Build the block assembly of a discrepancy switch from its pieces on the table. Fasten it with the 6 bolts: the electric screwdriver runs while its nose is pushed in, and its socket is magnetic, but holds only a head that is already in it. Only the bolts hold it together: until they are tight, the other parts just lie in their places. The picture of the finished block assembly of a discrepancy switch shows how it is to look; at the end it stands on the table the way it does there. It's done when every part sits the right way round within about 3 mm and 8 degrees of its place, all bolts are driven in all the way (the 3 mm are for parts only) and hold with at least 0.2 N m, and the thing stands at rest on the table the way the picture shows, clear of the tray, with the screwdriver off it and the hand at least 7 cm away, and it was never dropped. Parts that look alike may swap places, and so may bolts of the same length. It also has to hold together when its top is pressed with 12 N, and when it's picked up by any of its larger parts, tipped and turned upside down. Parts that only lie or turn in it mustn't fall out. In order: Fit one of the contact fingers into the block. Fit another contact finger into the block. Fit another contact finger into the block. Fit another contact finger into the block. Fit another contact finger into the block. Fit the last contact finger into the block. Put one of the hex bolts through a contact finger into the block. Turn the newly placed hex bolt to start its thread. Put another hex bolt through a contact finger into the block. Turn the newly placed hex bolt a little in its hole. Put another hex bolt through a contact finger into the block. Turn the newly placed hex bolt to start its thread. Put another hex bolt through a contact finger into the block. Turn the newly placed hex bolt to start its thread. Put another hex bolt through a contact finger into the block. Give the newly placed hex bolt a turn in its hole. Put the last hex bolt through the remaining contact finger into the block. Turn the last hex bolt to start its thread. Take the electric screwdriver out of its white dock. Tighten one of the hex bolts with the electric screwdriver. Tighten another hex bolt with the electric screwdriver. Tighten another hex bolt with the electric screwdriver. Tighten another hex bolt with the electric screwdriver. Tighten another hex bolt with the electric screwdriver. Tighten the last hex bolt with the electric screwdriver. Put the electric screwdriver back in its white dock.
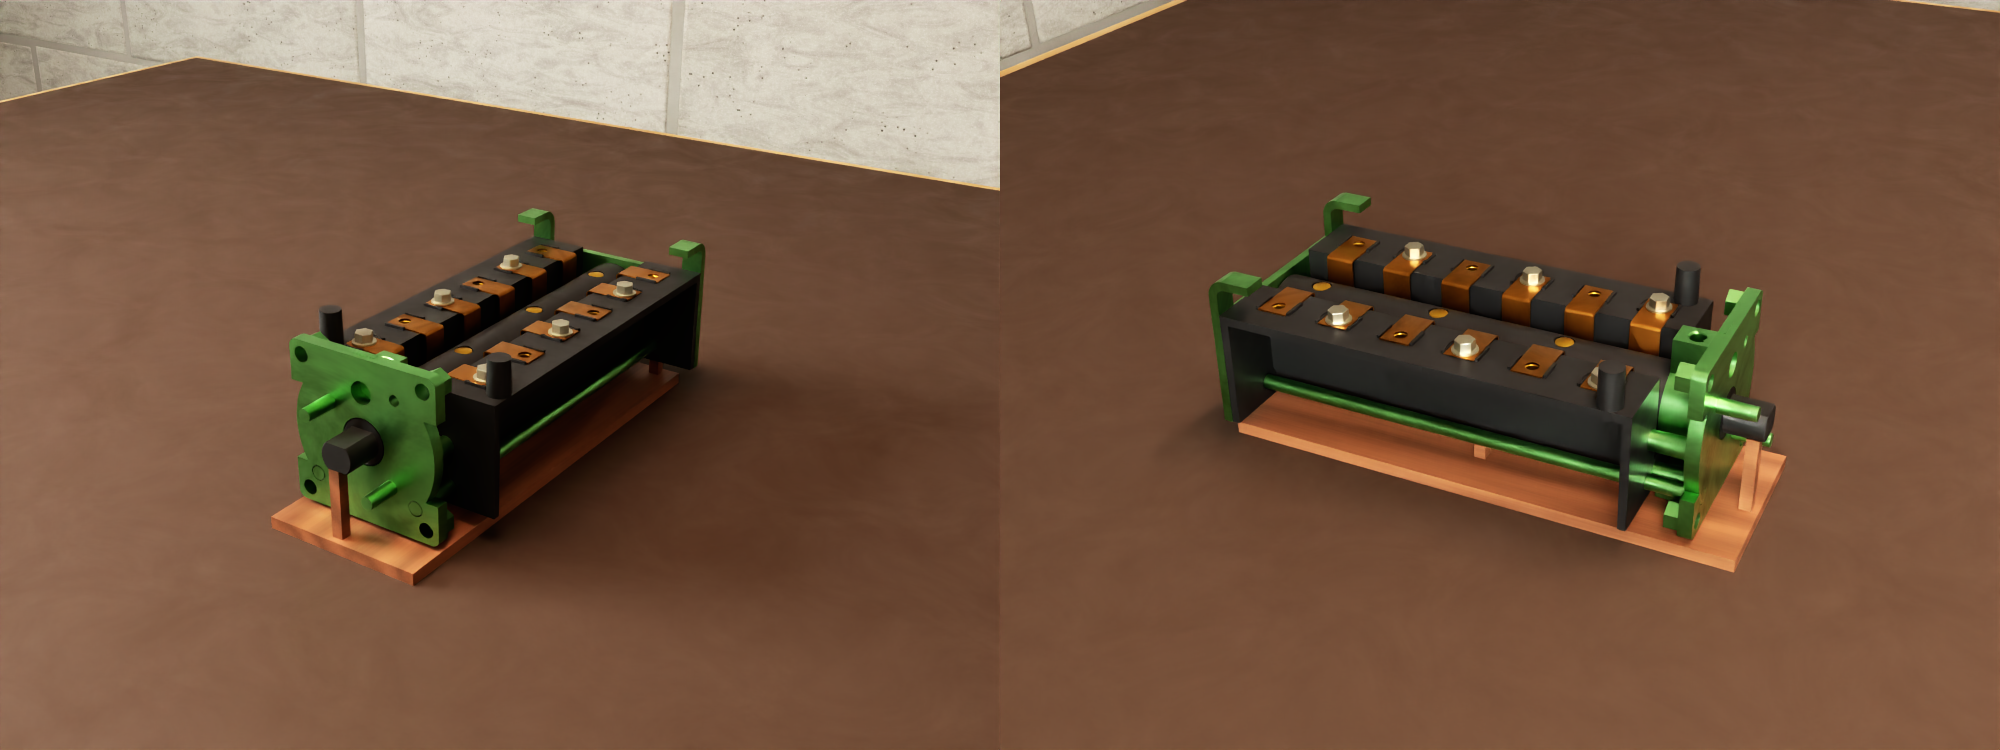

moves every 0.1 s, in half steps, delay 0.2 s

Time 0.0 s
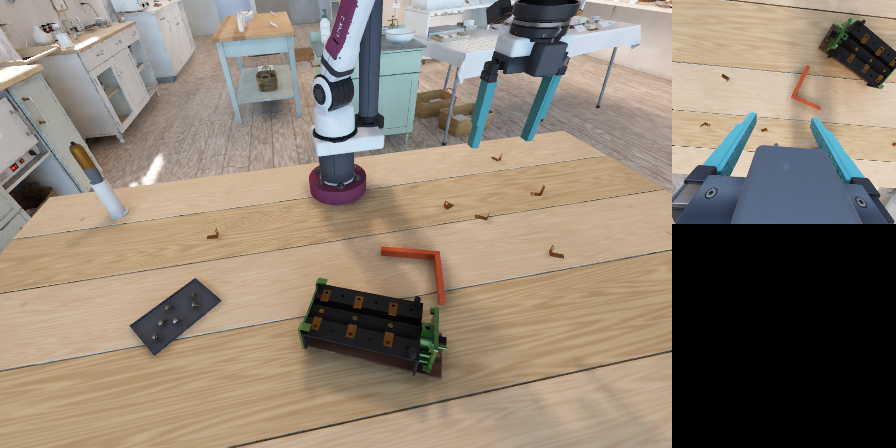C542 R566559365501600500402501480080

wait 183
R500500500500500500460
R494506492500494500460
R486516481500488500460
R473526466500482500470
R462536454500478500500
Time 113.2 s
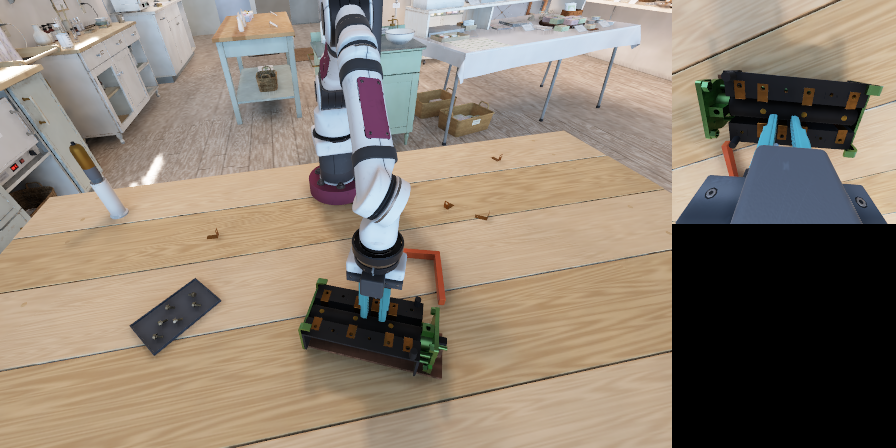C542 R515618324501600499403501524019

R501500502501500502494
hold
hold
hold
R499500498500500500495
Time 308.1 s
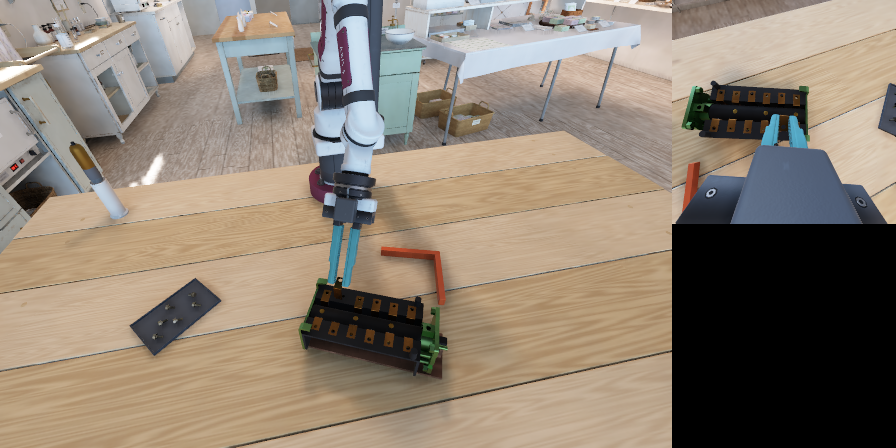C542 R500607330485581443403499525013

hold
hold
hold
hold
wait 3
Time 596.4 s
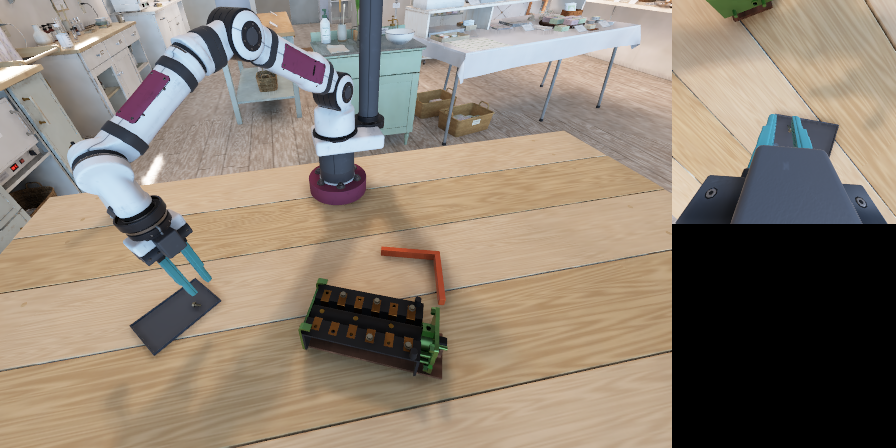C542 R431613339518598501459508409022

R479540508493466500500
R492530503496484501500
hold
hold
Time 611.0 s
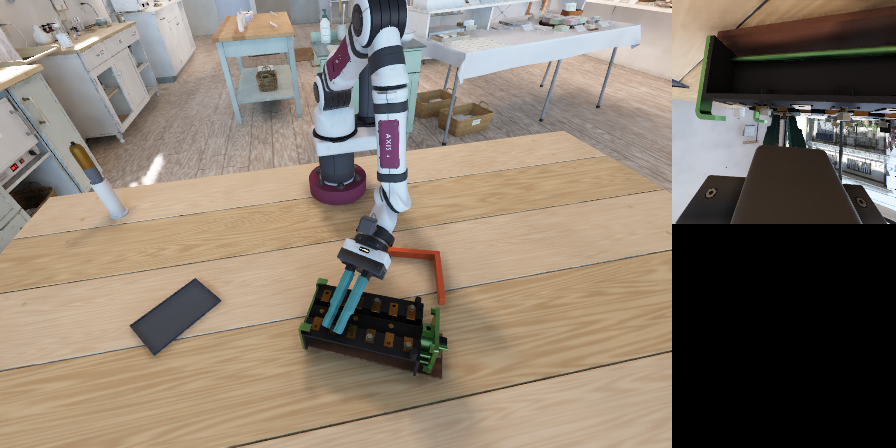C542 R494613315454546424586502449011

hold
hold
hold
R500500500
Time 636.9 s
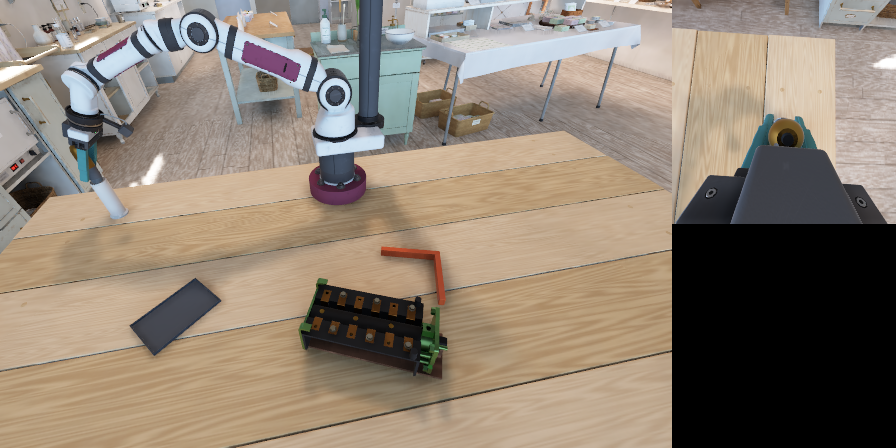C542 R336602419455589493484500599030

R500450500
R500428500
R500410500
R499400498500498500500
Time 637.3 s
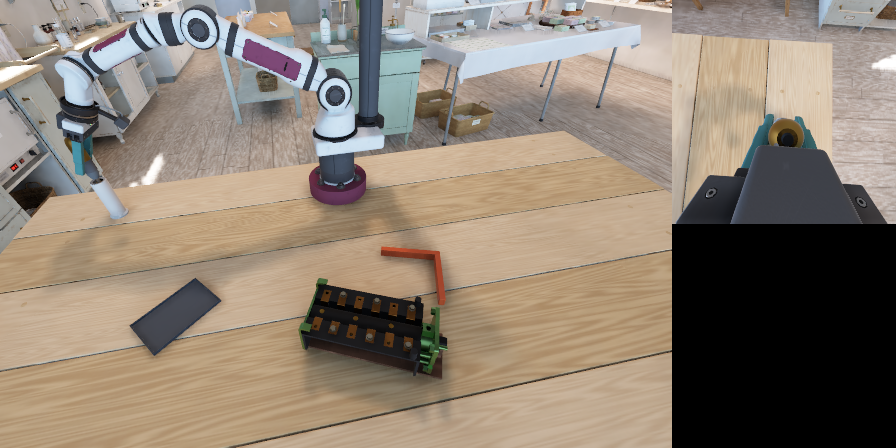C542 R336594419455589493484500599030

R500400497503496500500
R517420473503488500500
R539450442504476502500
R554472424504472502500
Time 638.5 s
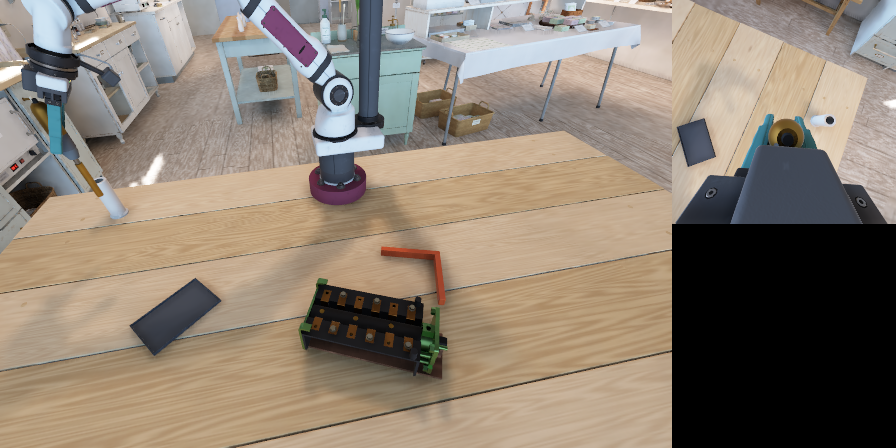C542 R365567384459588478448497585030

R581504431500480497500
R584504435499480498500
R586504438498478497500
R587504440498478497500
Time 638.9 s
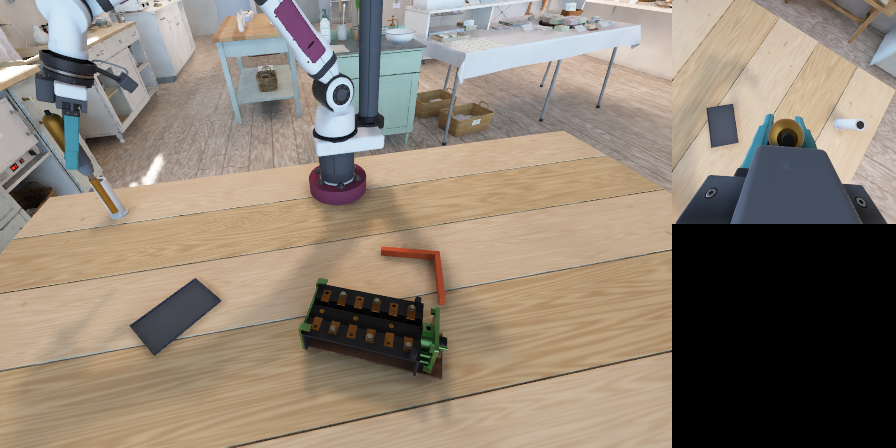C542 R383568369463589472435497576030

R588506441498480497500
R591506444498480497500
R592506446499480496500
R593506448500478497500
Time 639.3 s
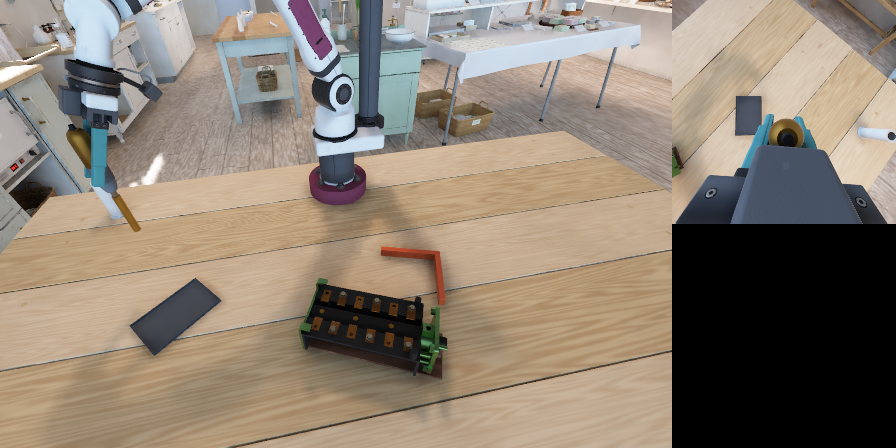C542 R402569356469589466424499565030

R594508449499478498500
R596508452498478497500
R596506455498478497500
R597506457498478497500
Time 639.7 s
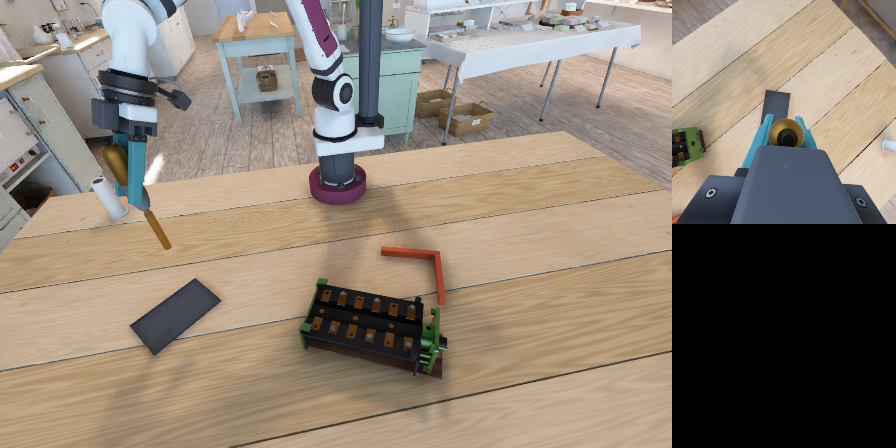C542 R423571345475589461415499553030

R600510460499478496500
R600510465500478497500
R603508468500478497500
R603508472499476496500
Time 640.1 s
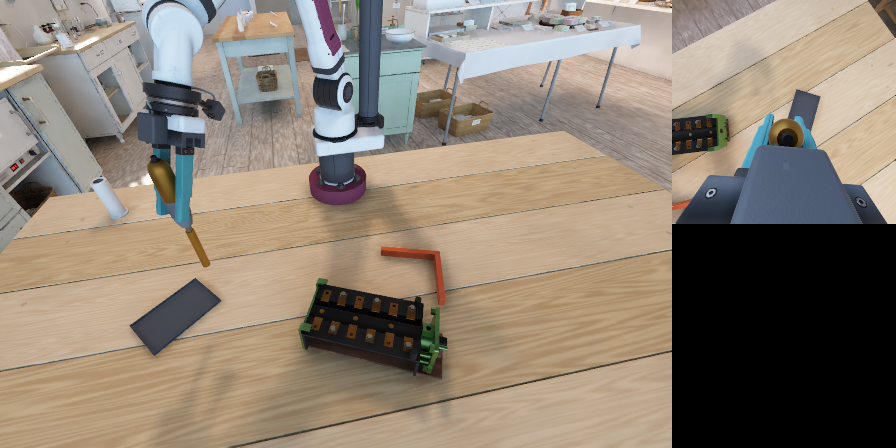C542 R444573337483589457408501538030

R603510475498476497500
R603510475499476498500
R602508478500476497500
R605508481500474497500
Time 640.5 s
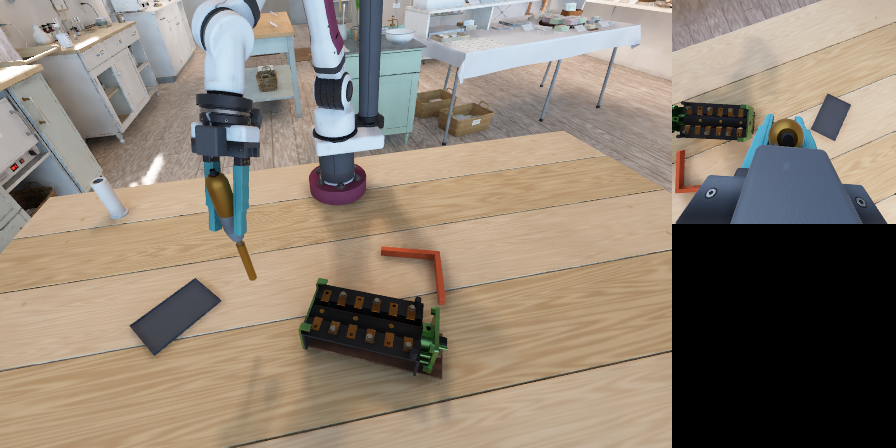C542 R469575330492589454402501520030

R603510482500472497500
R598510486499470498500
R592510490500470500500
R568508495500476500500
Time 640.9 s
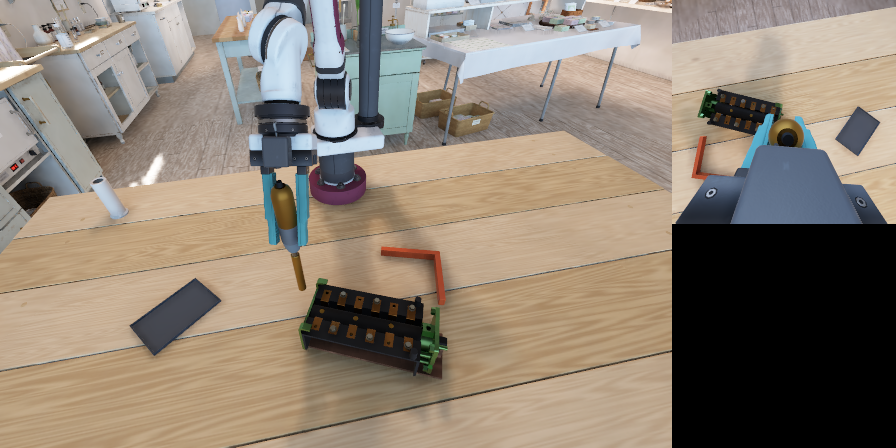C542 R489577327500589454400502502030

R539504496498482501500
R516500498498490501500
R504498499
hold
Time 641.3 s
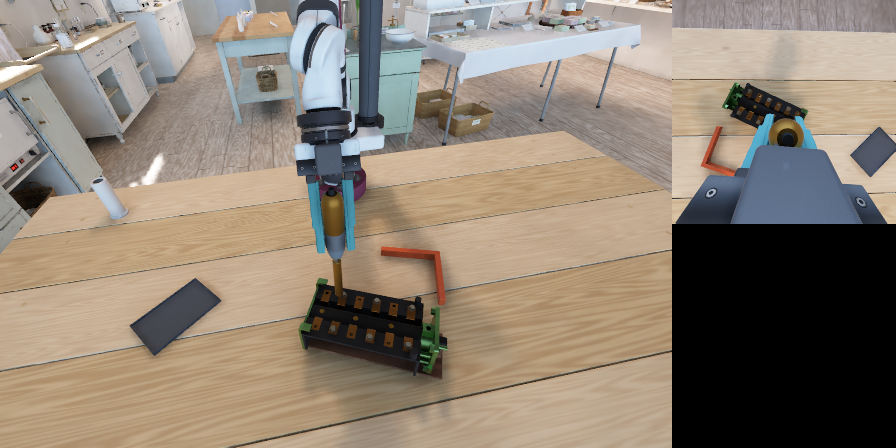C542 R501579326506589454401500486030

hold
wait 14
R496500488
R493502473
R490502463
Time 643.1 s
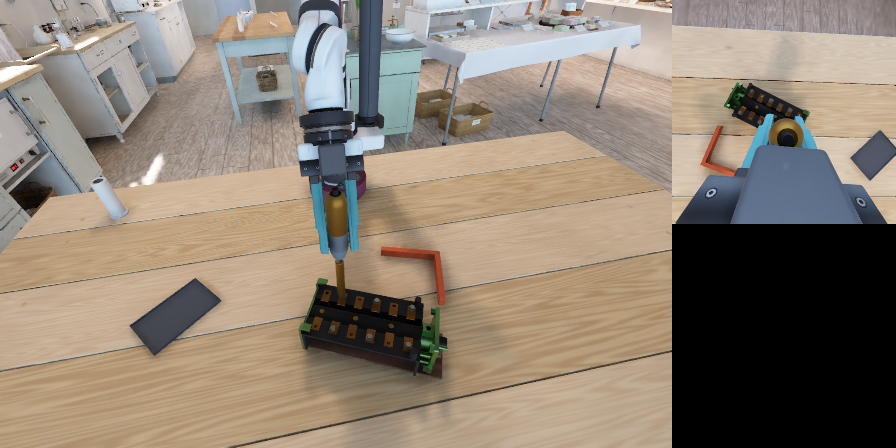C542 R501579324507589454401500486030

R486502456
R487502458
R491502467498500501500
R493506480
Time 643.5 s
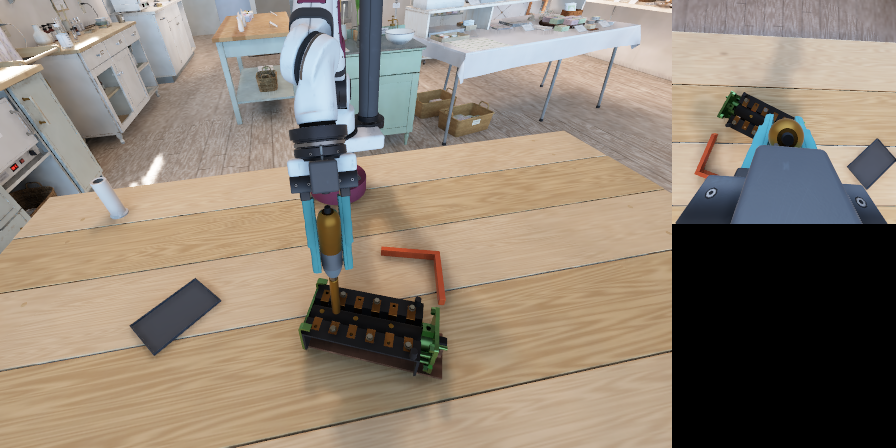C542 R498580316507589455401500486030

R497508492
R500504497
R500502500
hold
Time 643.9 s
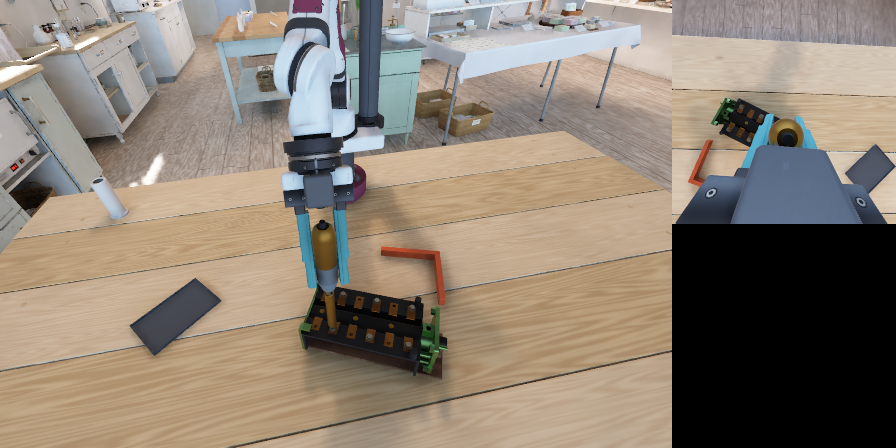C542 R498581313506589454401500486030

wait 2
R500500500
R500504500
R500506500
R500506500
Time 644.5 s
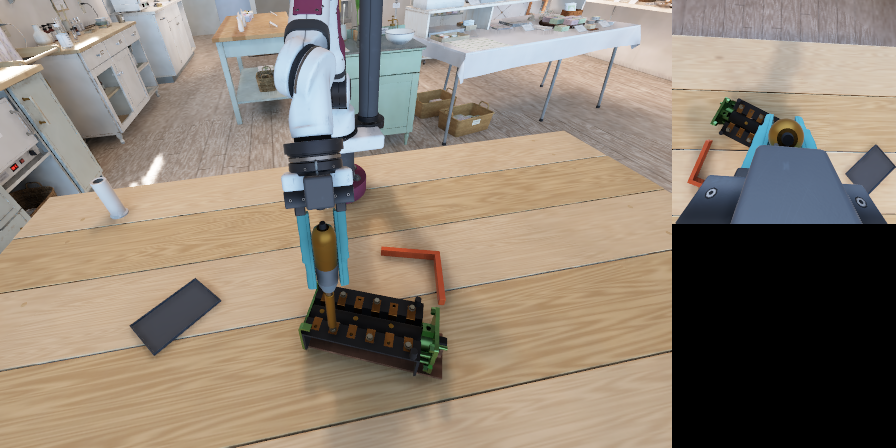C542 R498582313506589454401500486030

R500508500
R501508502
R500506503
R498506501
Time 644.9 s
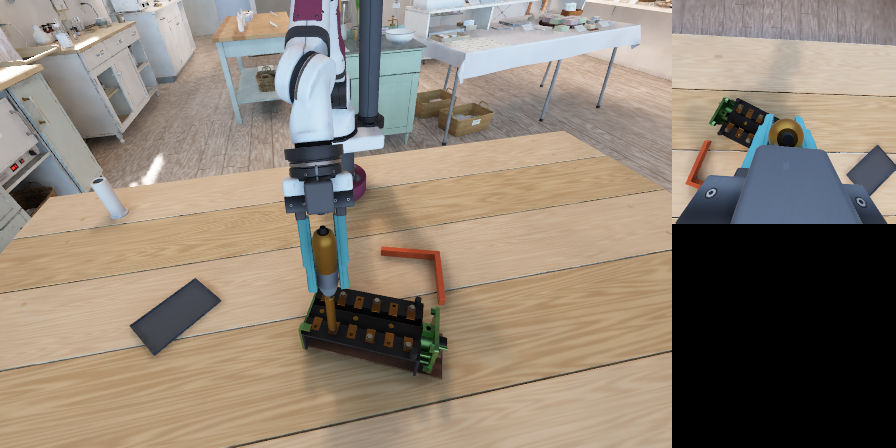C542 R498584313506589454401500486030

R500508500
R500508500
R500508500
R500508500
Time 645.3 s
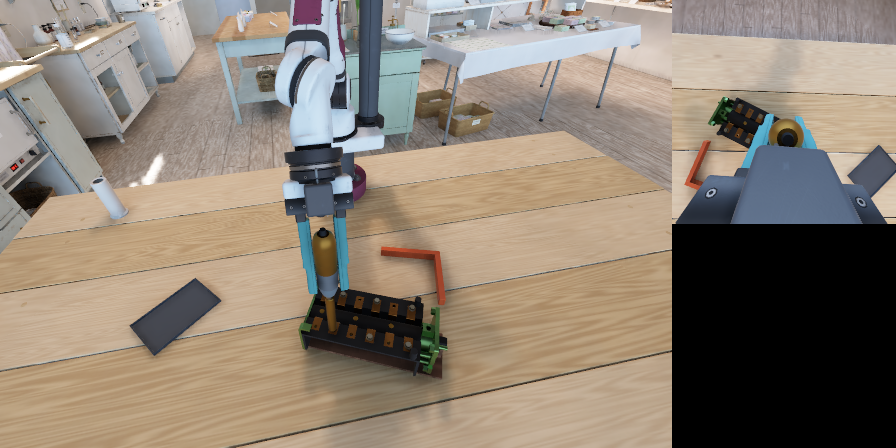C542 R498584313506589454401500486030

R500510500500500500500
hold
R498506501
hold
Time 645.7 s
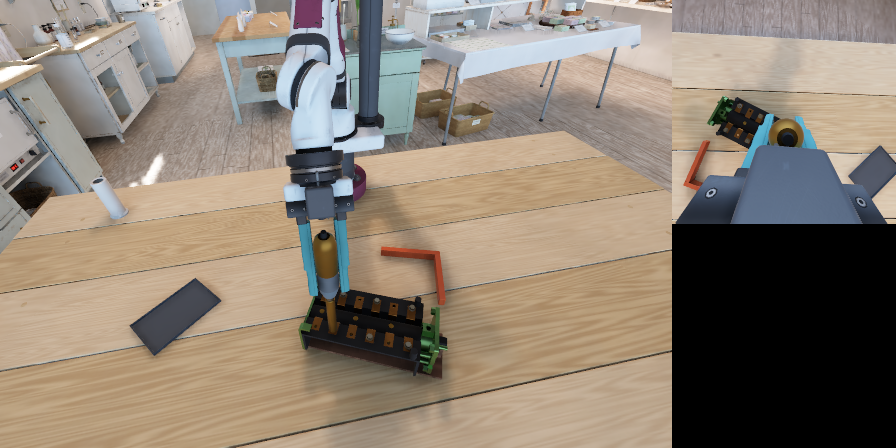C542 R498585313507589454401500485030

R500508500
hold
hold
R500508500
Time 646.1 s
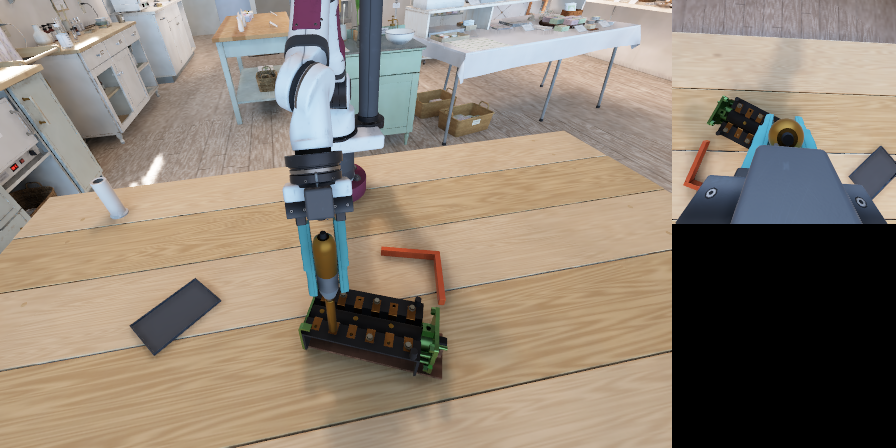C542 R498586313507589454401500485030

hold
R500508500
hold
R500508500
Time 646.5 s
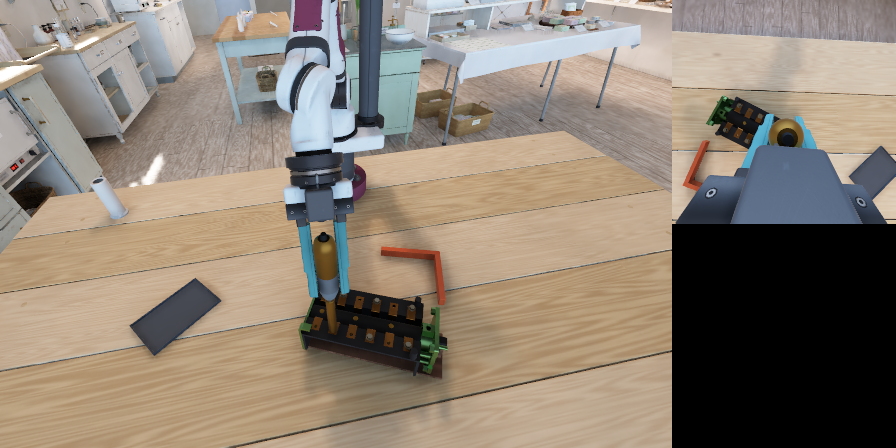C542 R498586313507589454401500485030

hold
R498508501
hold
R500508500
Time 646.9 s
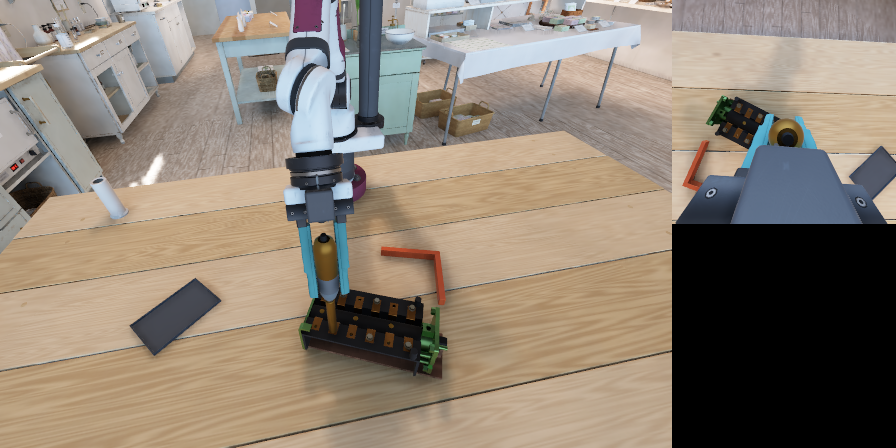C542 R498586313507589454401500485030

hold
hold
hold
hold
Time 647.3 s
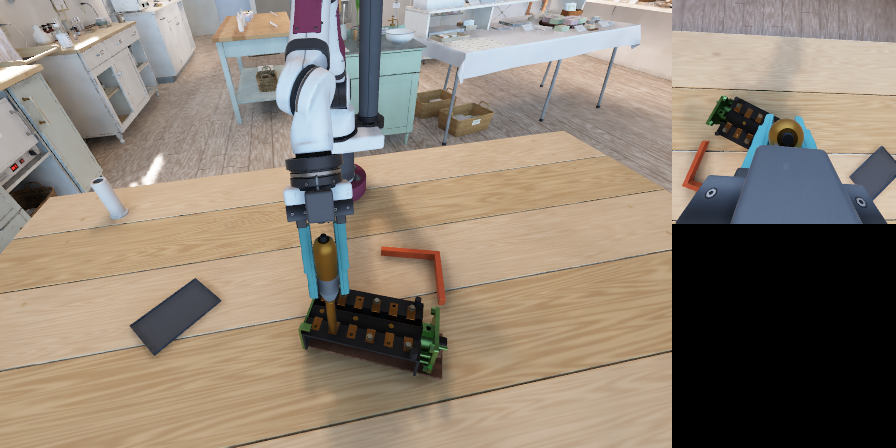C542 R498586313507589454401500485030

hold
hold
hold
hold
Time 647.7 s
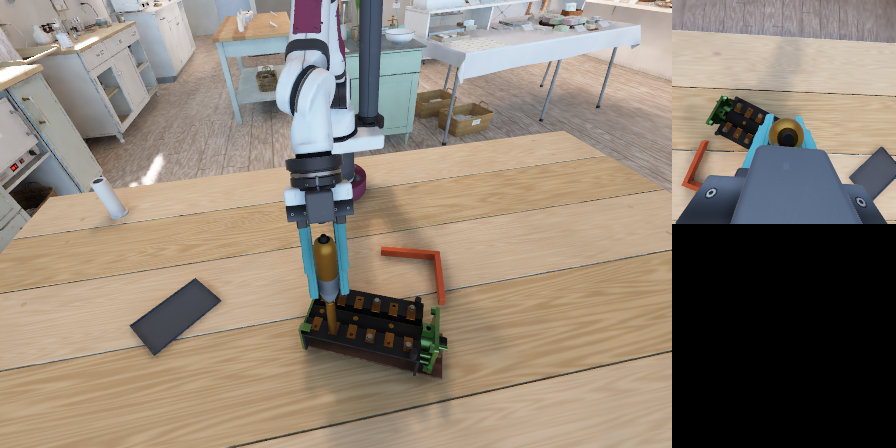C542 R498587313507589454401500484029

hold
hold
hold
hold
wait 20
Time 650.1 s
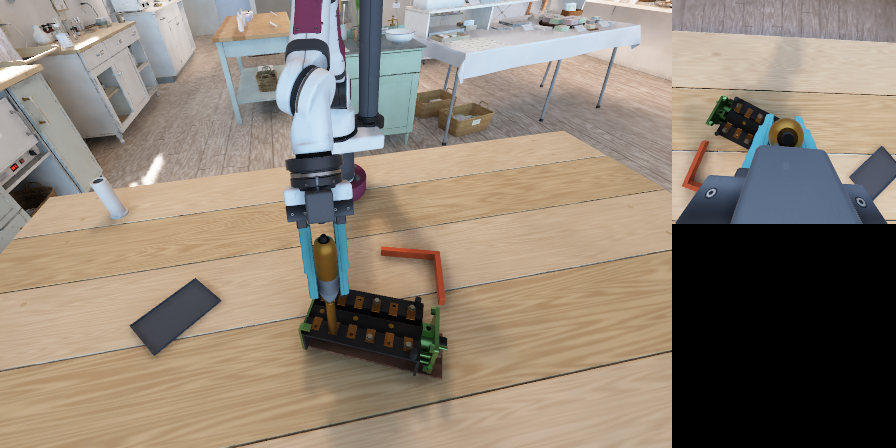C542 R498587313507589454401500485029

hold
hold
hold
hold
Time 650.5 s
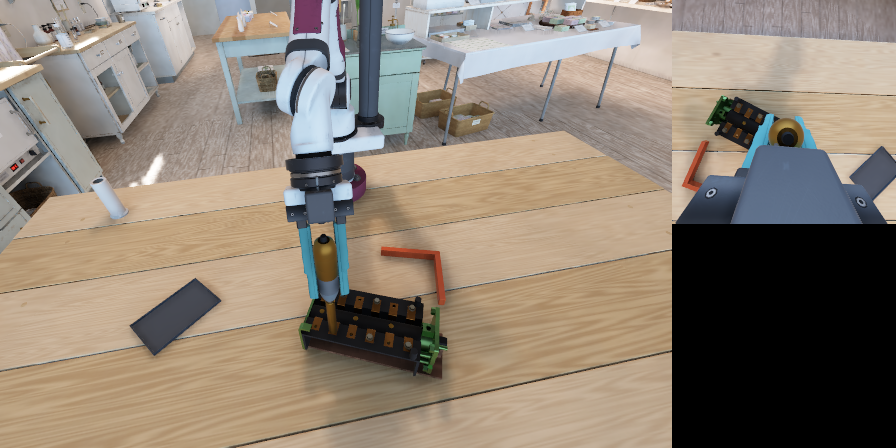C542 R498587313507589454401500485029

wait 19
R498504501
R498496501
R501488502
R507476500
R519466496
R545476487
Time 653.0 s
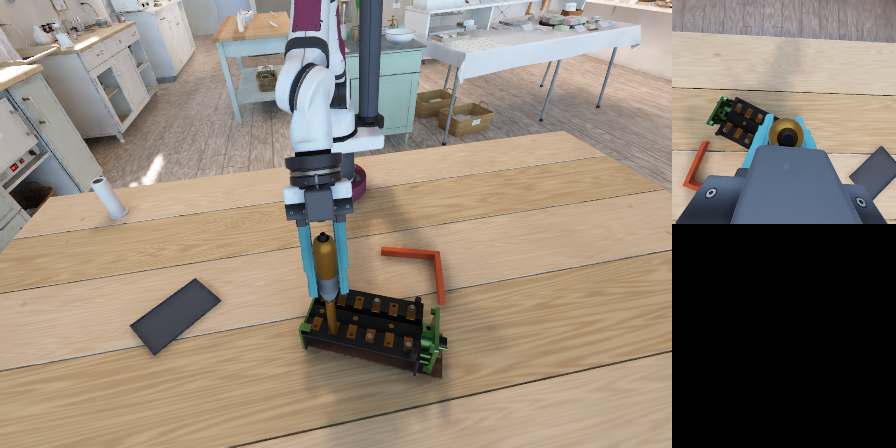C542 R498585313507589454401500485029

R562488483
R561496485
R545500490
R523500494
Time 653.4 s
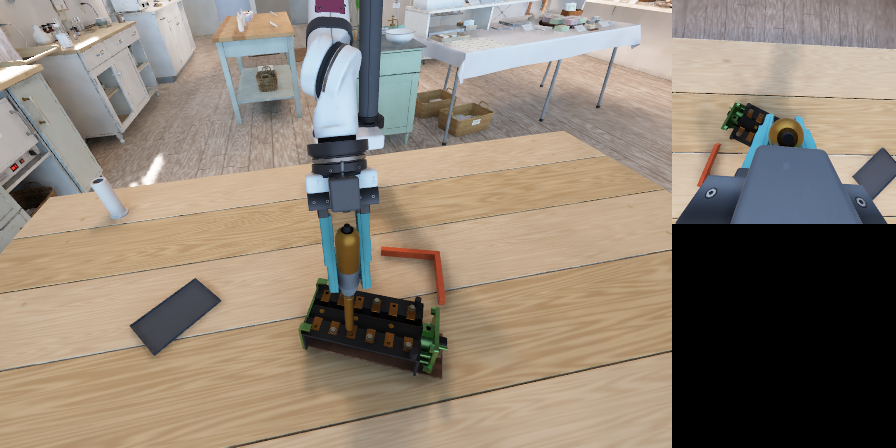C542 R508581311506589455401500486029

R507498500
hold
hold
hold
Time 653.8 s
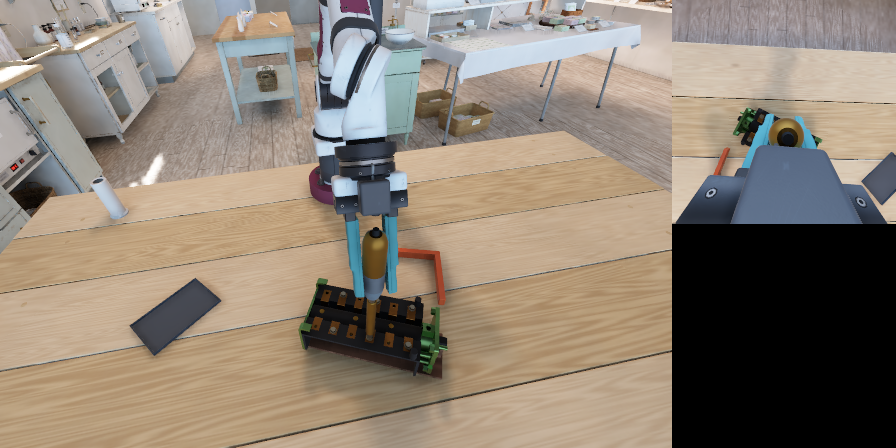C542 R513581310507589455401500485029

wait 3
R499500498
R499506498
R500510500
R500510500
R500508500
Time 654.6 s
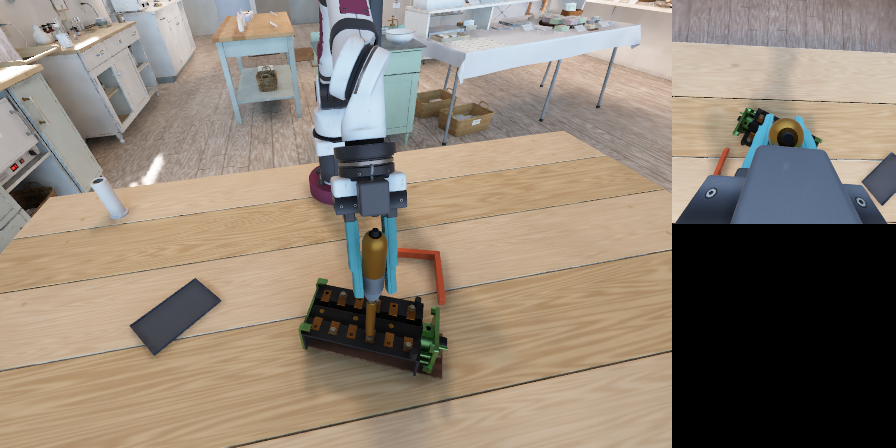C542 R512582309507589454401500485029

R500508500
R500506500
R500506500
R500506500
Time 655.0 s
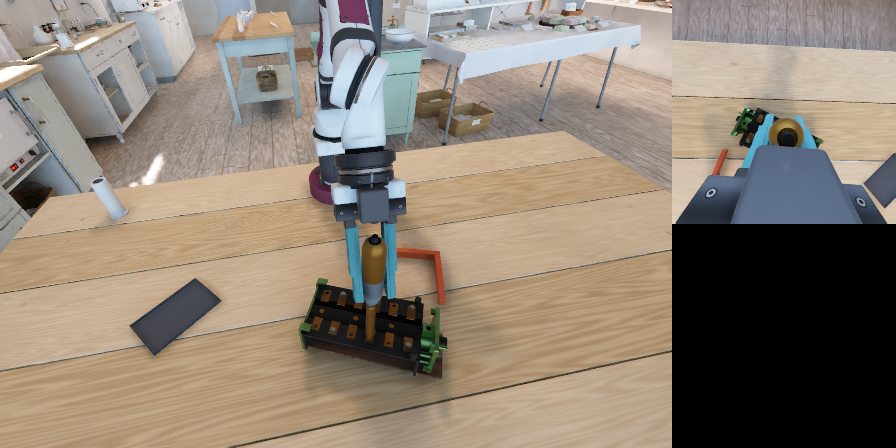C542 R512584309507589455401500485029

R500508500
R500508500
R500508500
R500508500
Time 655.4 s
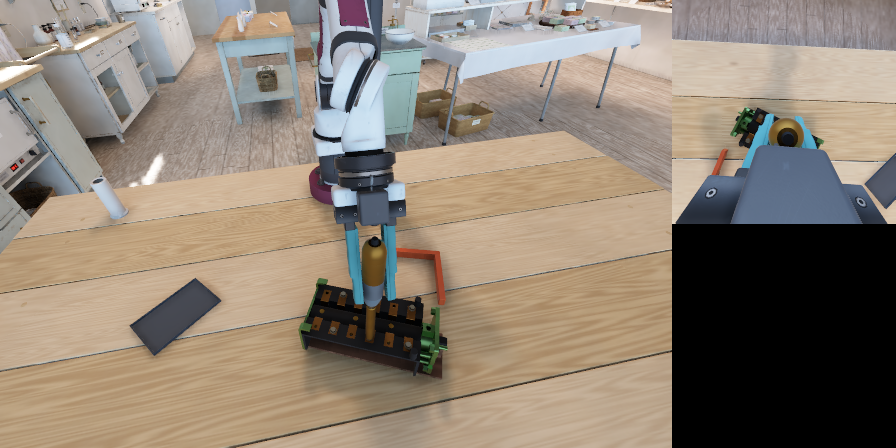C542 R512584309507589455401500485029

R500504500
R500506500
R500506500
R500506500
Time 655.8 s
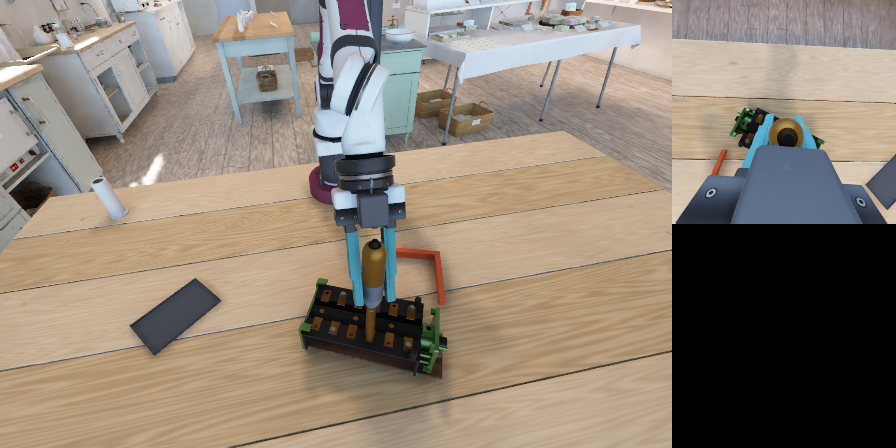C542 R512585309507589455401500485029

R500508500
hold
hold
R500508500
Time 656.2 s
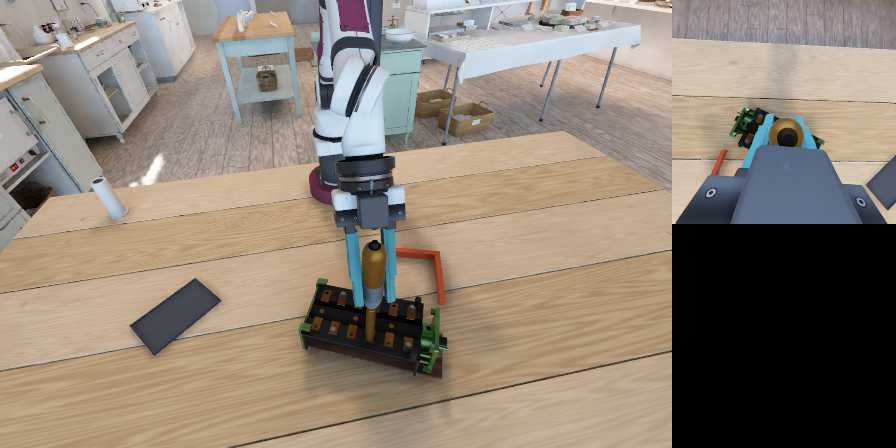C542 R512586309507589455401500485029

hold
hold
R500508500
hold
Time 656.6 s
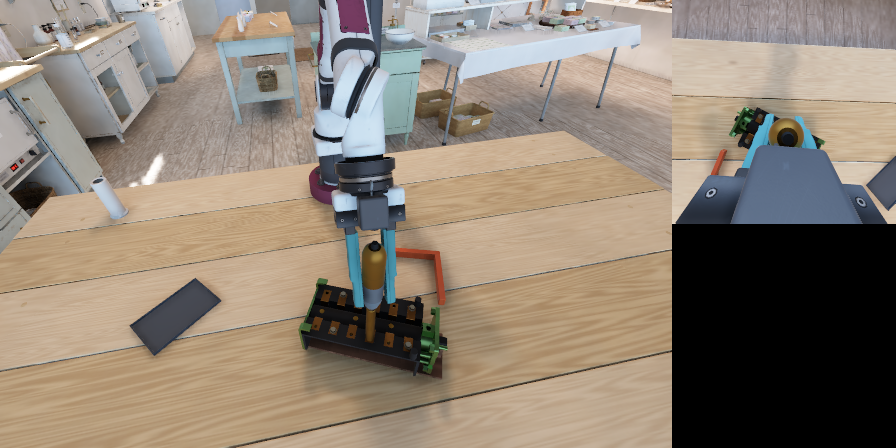C542 R512586309507589455401500485029

R500508500
hold
R500508500
hold
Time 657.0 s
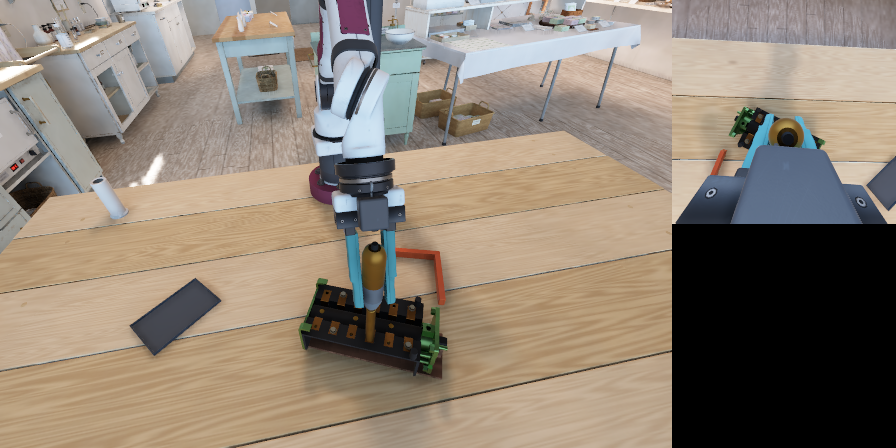C542 R512586309507589455401500485029

hold
hold
hold
hold
